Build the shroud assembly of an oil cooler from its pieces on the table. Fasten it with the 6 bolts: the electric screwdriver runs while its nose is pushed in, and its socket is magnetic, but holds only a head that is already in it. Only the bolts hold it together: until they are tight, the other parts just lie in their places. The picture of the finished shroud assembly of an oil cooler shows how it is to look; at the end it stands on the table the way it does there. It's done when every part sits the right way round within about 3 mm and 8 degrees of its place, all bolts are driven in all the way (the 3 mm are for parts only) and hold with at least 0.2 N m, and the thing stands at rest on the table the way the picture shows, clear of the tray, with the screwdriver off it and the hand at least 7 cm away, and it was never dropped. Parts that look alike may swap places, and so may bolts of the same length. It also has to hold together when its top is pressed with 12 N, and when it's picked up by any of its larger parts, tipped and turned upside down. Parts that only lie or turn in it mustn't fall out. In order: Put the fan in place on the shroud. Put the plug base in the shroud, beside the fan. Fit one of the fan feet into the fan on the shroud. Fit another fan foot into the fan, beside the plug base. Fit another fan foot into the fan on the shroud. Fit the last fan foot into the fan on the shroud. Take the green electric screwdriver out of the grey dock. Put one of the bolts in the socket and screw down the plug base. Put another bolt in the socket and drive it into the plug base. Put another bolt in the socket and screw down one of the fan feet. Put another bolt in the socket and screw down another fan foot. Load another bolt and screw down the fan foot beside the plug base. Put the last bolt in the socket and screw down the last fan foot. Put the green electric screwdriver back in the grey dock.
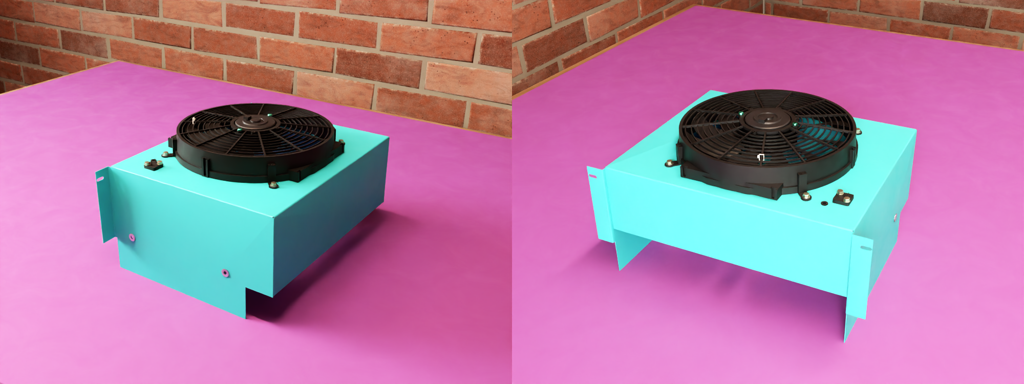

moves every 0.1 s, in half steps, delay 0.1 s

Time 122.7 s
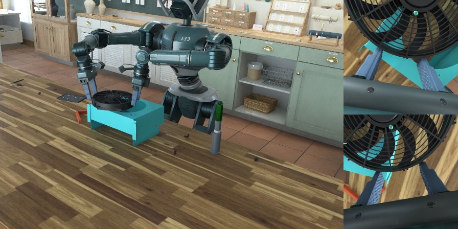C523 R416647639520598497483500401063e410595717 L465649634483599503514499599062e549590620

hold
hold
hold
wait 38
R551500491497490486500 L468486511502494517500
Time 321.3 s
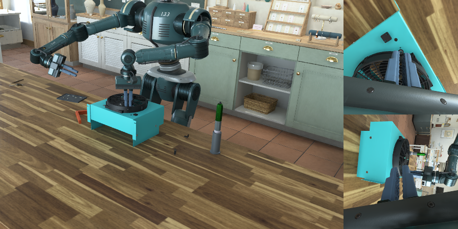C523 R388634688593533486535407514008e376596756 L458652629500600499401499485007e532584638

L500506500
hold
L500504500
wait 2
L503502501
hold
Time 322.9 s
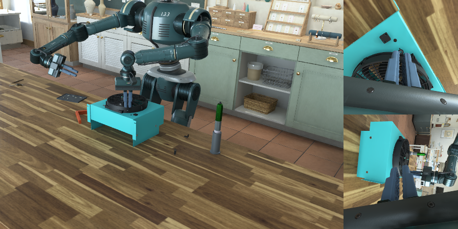C523 R388634688593533486535407514008e376596756 L457653629500600499401500485007e531584638

L504502498
L503502501
L503502501
L501504502
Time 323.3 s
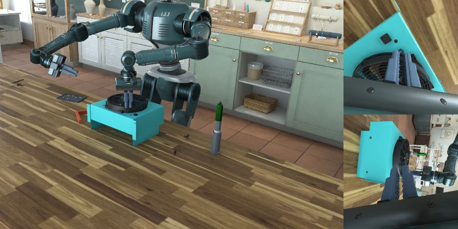C523 R388634688593533486535407514008e376596756 L458653629500600499401499485007e532585638

L498504501
hold
hold
L500500500
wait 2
Le504552509
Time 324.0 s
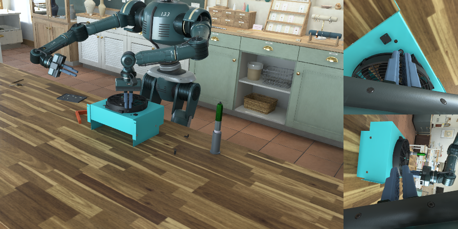C523 R388634688593533486535407514008e376596756 L458654629500600499401499485007e532585638

hold
hold
hold
hold
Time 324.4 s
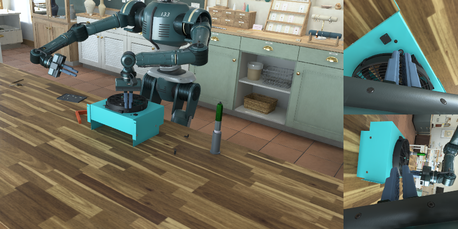C523 R388634688593533486535407514008e376596756 L458654629500600499401499485007e532591639

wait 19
L500502500
L500506500502498499500
L500508500
L499506503500500500500
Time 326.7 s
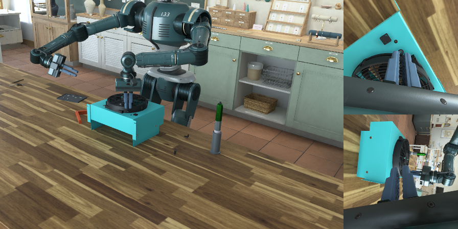C523 R388634688593533486535407514008e376596756 L458655629500600500401500484007e532592639

L501504502
L501504502500500500508
hold
hold
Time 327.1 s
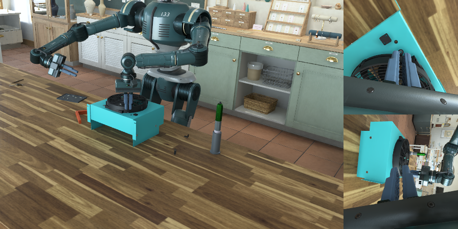C523 R388634688593533486535407514008e376596756 L458656629500600500401500484010e532592640

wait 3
L500498500
L502490499500500500504
L501478497500500500505
L500466500
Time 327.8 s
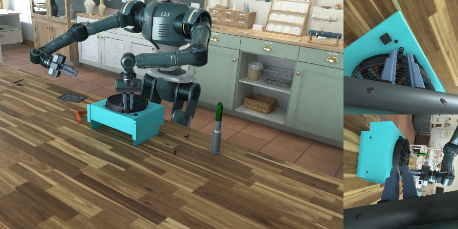C523 R388634688593533486535407514008e376596756 L458655629500600500401500484016e532592639

L498460501
L500464500
L500474500
L500488500
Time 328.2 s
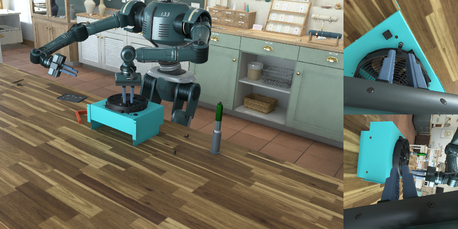C523 R388634688593533486535407514008e376596756 L458647629500600500401500484020e533589639

L500496500500500500505
hold
hold
L500500500500500500497
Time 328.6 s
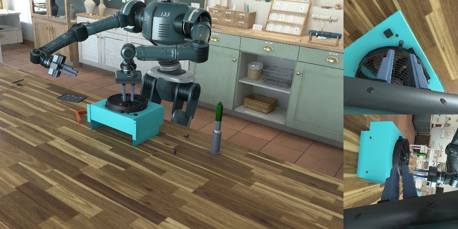C523 R388634688593533486535407514008e376596756 L458645630500600500401500485025e533588639

hold
hold
hold
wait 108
L511504495500492500500
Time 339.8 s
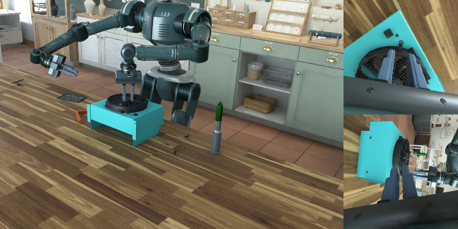C523 R388634688593533486535407514008e376596756 L458645630500600500401500485022e533588639

L525512488500480500503
L545524478500466500500
R500500500 L563532469501454502495
L573536462501446502500
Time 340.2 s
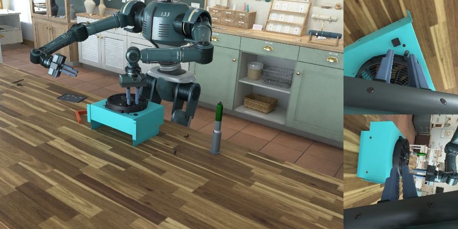C523 R388634688593533486535407514008e376596756 L465649626500600500406500466025e538589639

L574538460502442499494
L576538459502440499500
L577540458500440500500
L576540460500442500500
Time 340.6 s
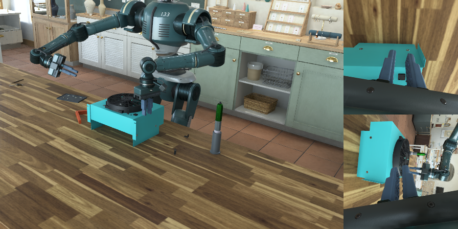C523 R387634688593533486535407514008e376596756 L482657617500600500430500428019e551592640

L575540463500442500500
L575540461500442500500
L574542460500442500503
L561552466502452499500
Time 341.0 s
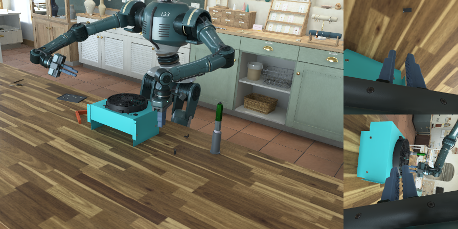C523 R388634688593533486535407514008e376596756 L499667609500600500469500405019e562594643

L543566479502466499497
L523564489500482500500e495514504
L509550496
L502530499
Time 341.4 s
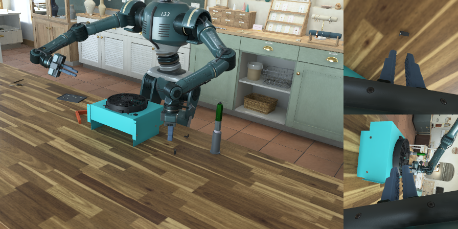C523 R388634688593533486535407514008e376596756 L507678605500600502490502400017e564597645

hold
hold
hold
hold
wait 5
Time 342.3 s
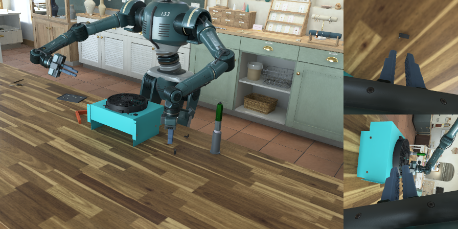C523 R388634688593533486535407514008e376596756 L507682604500600501490501401017e563598645

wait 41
L500500500500500500503
L505506502
L515514504500500500496
L522520505
L522522505500502500500
L517524503500502500506
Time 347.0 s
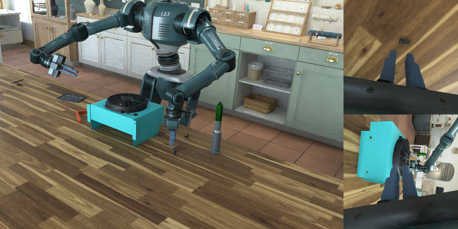C523 R388634688593533486535407514008e376596756 L510685605500600501490501401017e564599646

L512528501
L507530501
L504528503
L499520503
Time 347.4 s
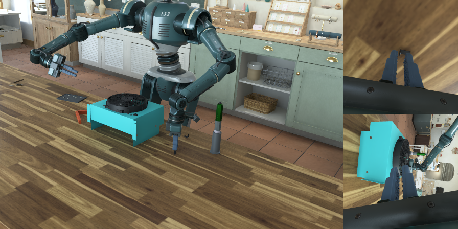C523 R388634688593533486535407514008e376596756 L513691606500600501489501401013e565601647

hold
hold
L502500499500500500494
hold
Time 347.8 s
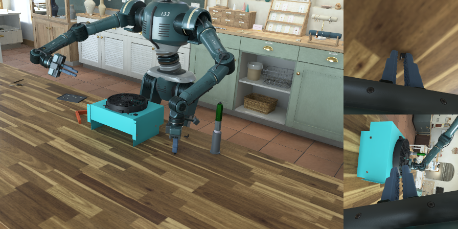C523 R388634688593533486535407514008e376596756 L513693606500600501489501401013e564602647

L500500500500500500497
L500500500500500500497
hold
hold
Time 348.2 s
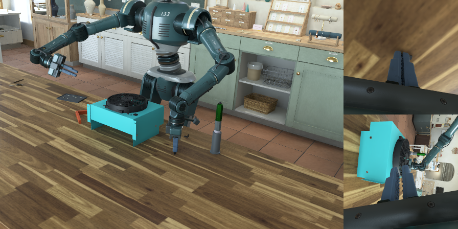C523 R388634688593533486535407514008e376596756 L513693606500600501489501401002e564602647

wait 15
R505498497493496504500 L500492500
R521498492478492511500 L500478500
R538496486461484517506 L496462506503508501500
R555494480446476522500 L490448516512522505500
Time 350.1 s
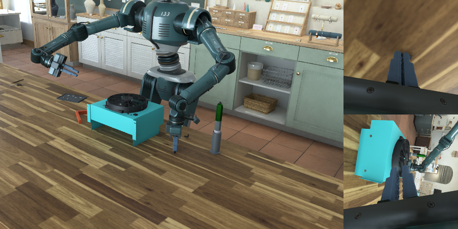C523 R390634687593535486537410522008e375595758 L513691606500600501489501401002e565601647

R567492474435470527500 L483444524519536511500
R571490472432464529500 L480450532526548516500
R571488472432462529500 L476458538528556522500
R573490471433460531500 L475464539527556524500
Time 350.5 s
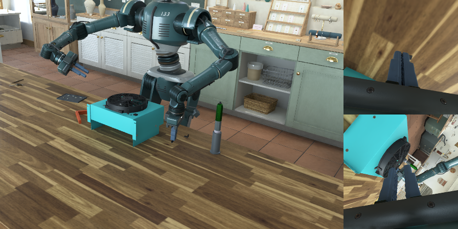C523 R402632683588545487543433561014e374595761 L510681610495599511469509405002e567597647

R574492473434456530500 L472466538527556527500
R574492473436452529500 L472466538525556532500
R572490474438452528505 L475464539524554535500
R569488473442450526500 L477464540523550538500
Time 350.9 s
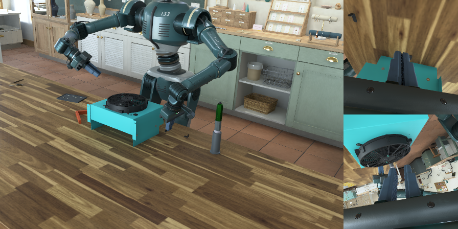C523 R420631677579560489521490597014e375594757 L503672619484591538426515435002e565597646

R567488474443446525500 L475462539520548541500
R567490474444444527500 L472462538520548546500
R566490472446442526500 L474462537519546548500
R568490471449440527500 L476462536517542549500
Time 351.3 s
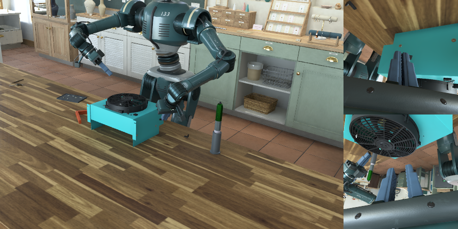C523 R435629672570571491479533592019e378593749 L497663628476577560405495468002e563599646

R569488473451438526500 L476462536516538552500
R567490474452436525500 L477462536516536555500
R568492476457434526504 L476462536515534557500
R566490476459432525500 L475462535514530560500
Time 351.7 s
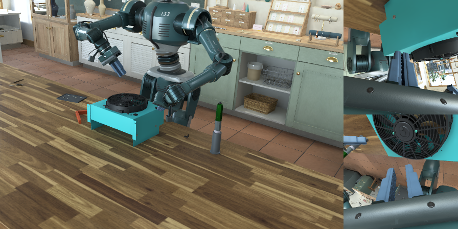C523 R450627665558581492433553553019e385590736 L492655636469557576409459494002e560603646

R568492476460430524500 L474462537512526561500
R570494475463430525500 L474462542512522561500
R570504475468434522500 L475464544511518559500
R568528476475442517500 L473470544511514555500
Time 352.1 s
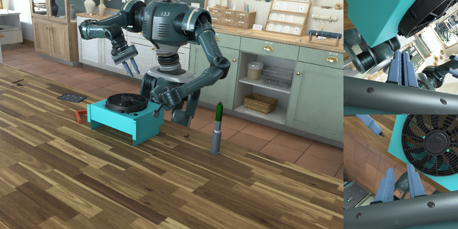C523 R464625659545589495411545494023e397585723 L486646645465534587437422505002e558608648

R557542481482458513500 L476480543509510540500
R538544491492480506500 L483494537504504518500
R521534497 L489502528
hold
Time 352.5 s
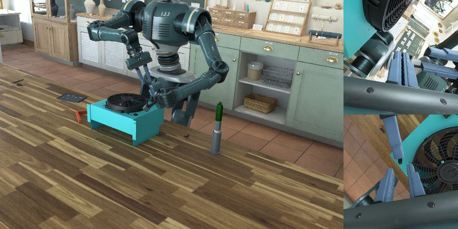C523 R476633655538593496414533461023e408586715 L481641654464518591463407504002e557613651

hold
hold
R500500500 L500500500
hold
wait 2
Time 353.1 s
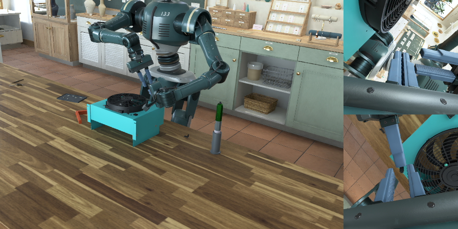C523 R477635655538592496414534461023e409587715 L480642656464518591463407504002e558613651

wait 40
R500500500500500500496
R502506499
R505512497498498501500
R507516496498496501500
R507518496
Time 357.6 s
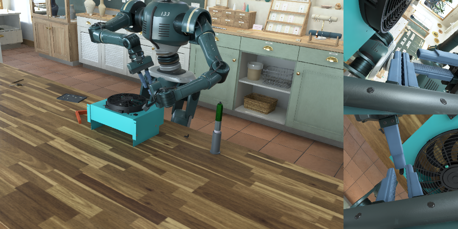C523 R478636655538592496415533460019e410588715 L480642656464518591463407504002e558613651

R504514500
hold
R500500500
R500500500500500500493
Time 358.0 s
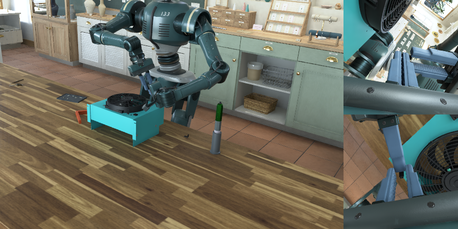C523 R479639655538592496415533459019e411589714 L480641656464518591463407504002e558613651

hold
R500500500500500500494
R500500500500500500496
R500500500500500500497
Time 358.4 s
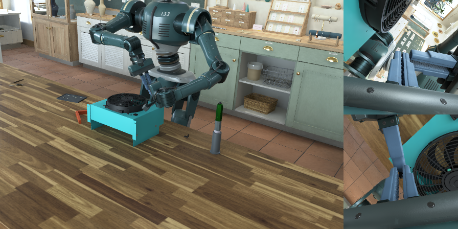C523 R479639655538592496415533459008e411589714 L480642655463518591463407504002e558613651

hold
R500500500500500500497
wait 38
L500500500498500501515
L501500502498500501507
hold
hold
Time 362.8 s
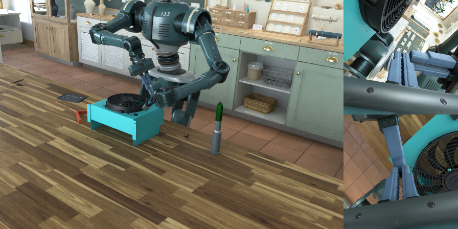C523 R479639655538592496415533459007e411589714 L480642656463519591463407504002e558613651

hold
hold
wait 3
L501500497
L502500495
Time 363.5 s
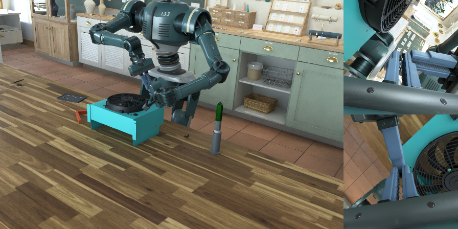C523 R479639655538592496415533459007e411589714 L481642656463519591463407504007e558613651

L504500489
L506498486
L508494480
R497496499 L511492472
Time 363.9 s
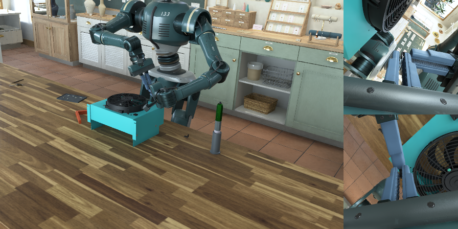C523 R479639655538592496415533459007e411589714 L481641654463519591463407504007e558612651

R494484501 L515492466
R490474503499496503500 L522494458499500498500
R491480504493478508500 L533498444493500495500
R495492507486460513500 L547510446481500489503
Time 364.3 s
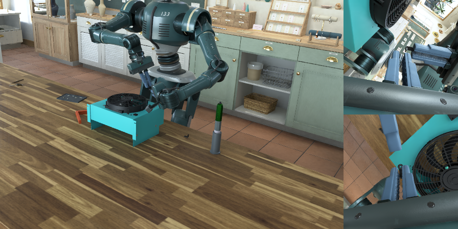C523 R478636655537593496415532458007e410587714 L485640646463519591463407504007e556611649

R500504509485448519500 L564538471460498477500
R502512508484444521500 L577562498442496468500
R504516509485442520500 L579572515439496465500
R504518509489442519500 L575574521437494466503
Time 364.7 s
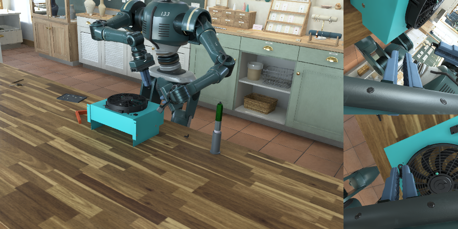C523 R477636656526596497433516427007e412584713 L498648639467549581448419528010e566604649

R504520507491442518500 L573572522437492466500
R504522507492442520500 L575568521438490468500
R506524508494440519500 L575566521436490469500
R506526508495442518500 L572564520437492471503
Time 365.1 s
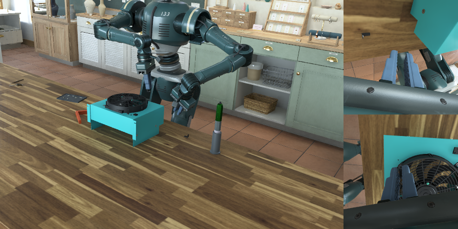C523 R478640657513599498471502404007e417582710 L515664644482587546429456555013e586592657

R506526508497448517500 L564562518444492476500
R504528507500456513500 L551558513454494483500
R501528502500476509500 L528548507473496491500
R500526500499492503500 L510536502489498496500
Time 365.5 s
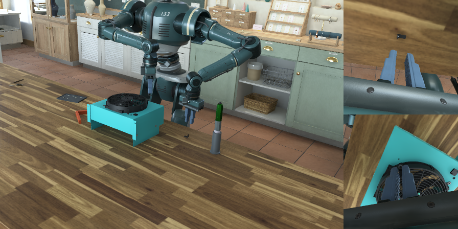C523 R480646659501600499510499401007e422582708 L529678648498600505420496560016e594586662

R500514500500498500500 L504520498
hold
hold
R500500500
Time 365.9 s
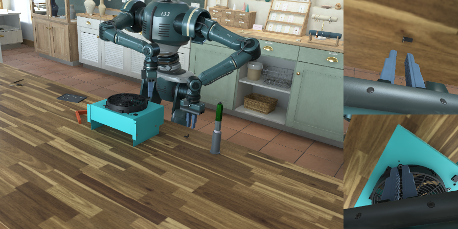C523 R480649659500600499514499401007e423584708 L531683648500600500420500560016e593588662

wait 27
R498504501502500499500
R496508502504500498500
R496512502504500498500
R496512502
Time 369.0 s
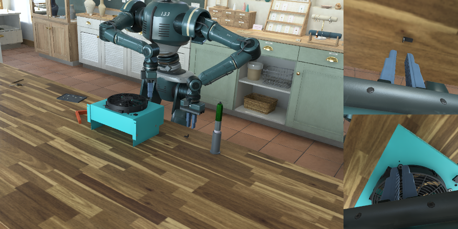C523 R480650659500600500514500401007e423584708 L531683648500600500420500560016e593588662

R498510501
R498508501
hold
R500504500
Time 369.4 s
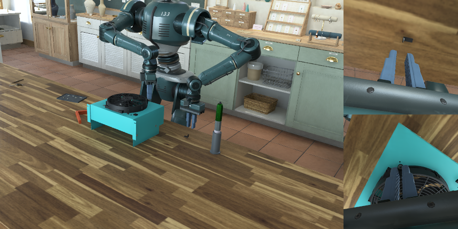C523 R479652659501600501514500401007e423585709 L531683648500600500420500560016e593588662

hold
hold
R500502500
R498502501
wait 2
R497502499
hold
R499502498
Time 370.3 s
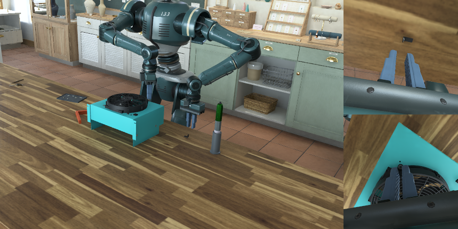C523 R479652659501600500514500401007e423585709 L531683648500600500420500560016e593588662

R501502497
hold
R502502499 L500500500
hold
R503502501
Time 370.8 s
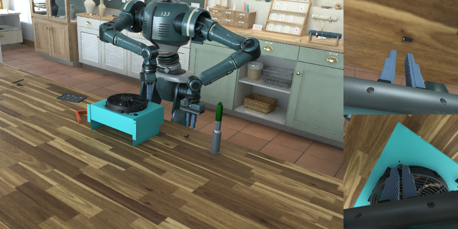C523 R479652659500600501514501401007e423585709 L531683648500600500420500560016e593588662

hold
R502502504
hold
R498500501
hold
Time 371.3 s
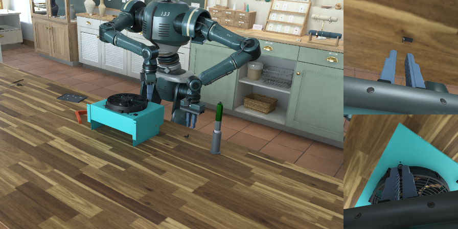C523 R479653659501600501514500401007e423586709 L531683648500600500420500560016e593588662

R501502497
hold
hold
hold
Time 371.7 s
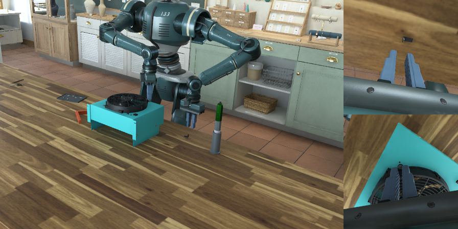C523 R479653659501600501514501401007e423586709 L531683648500600500420500560016e593588662

hold
Re499484498
hold
hold
hold
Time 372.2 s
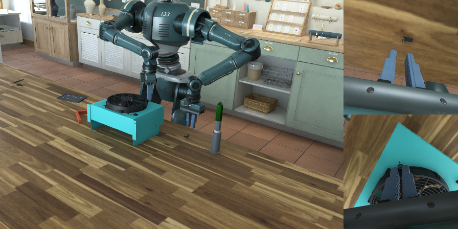C523 R479653659501600500514500401007e423584708 L531683648500600500420500560016e593588662

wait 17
R500502500
hold
R500502500
R500502500
R500504500
